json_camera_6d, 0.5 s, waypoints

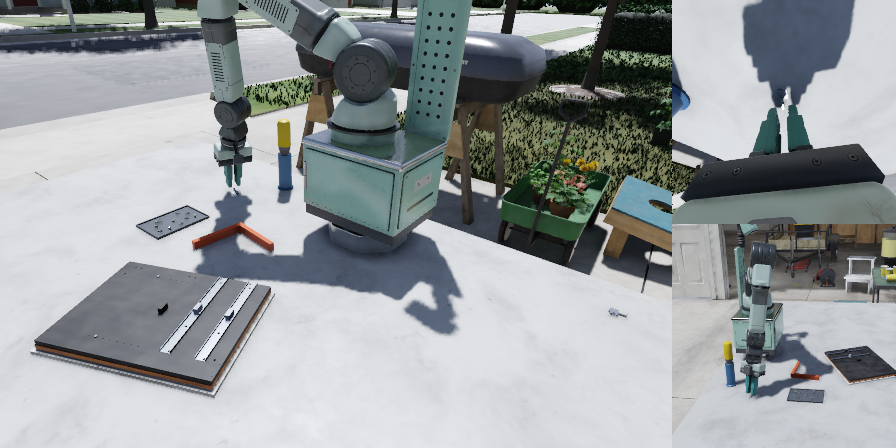R -299 -125 1231, -16 74 66, -86 22 -46, 15. Camera 527, 3 -88 -48
{"arm": {"position": [-0.299, -0.125, 1.231], "rotation": [0.485, 0.635, -0.601, -0.860, 0.224, -0.458], "gripper": 0.015}}

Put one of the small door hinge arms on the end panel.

{"arm": {"position": [-0.301, -0.119, 1.239], "rotation": [0.480, 0.634, -0.606, -0.865, 0.227, -0.448], "gripper": 0.015}}
